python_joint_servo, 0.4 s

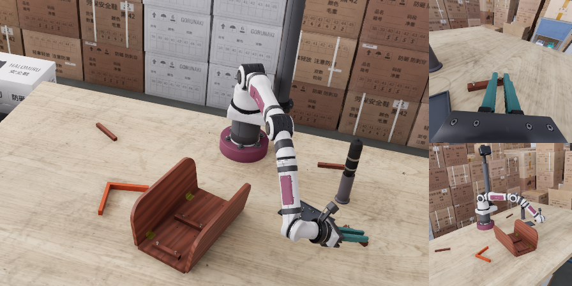R joints -26 83 54 44 95 13, 343 423 32, -49 80 -34, 85 53 4, 13. Camera 1606 226 1195, -79 -16 -59, -25 97 7
arm.servo_j([-0.459, 1.446, 0.941, 0.768, 1.651, 0.232])
arm.gripper.move(0.013)

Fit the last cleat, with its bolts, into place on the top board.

arm.servo_j([-0.485, 1.281, 1.091, 0.725, 1.510, 0.124])
